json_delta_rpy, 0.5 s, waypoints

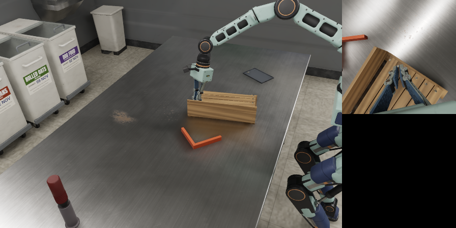R 680 148 44, 8 24 -97, 86 -50 -5, 6. Base. Camera 193 1237 859, 41 -70 -59, -88 -46 -6

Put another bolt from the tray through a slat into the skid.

{"arm": {"position": {"x": 0.4, "y": 0.1, "z": -2.5}, "rotation": {"roll": -2.3, "pitch": -0.9, "yaw": 0.0}, "grip": 0.00}, "base": {"forward": 0.0, "left": -0.1, "turn_left": 0.0}}
